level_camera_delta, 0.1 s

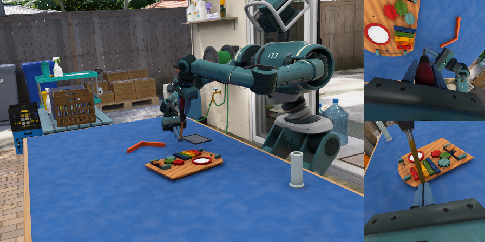R -39 452 1568, 26 56 -79, -95 0 -31, 2. L -14 301 1487, -13 90 42, -52 -42 74, 34. Base. Camera 520, -2 23 97, 100 7 0

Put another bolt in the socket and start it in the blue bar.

R500500500500500500498 L501500500507455480466
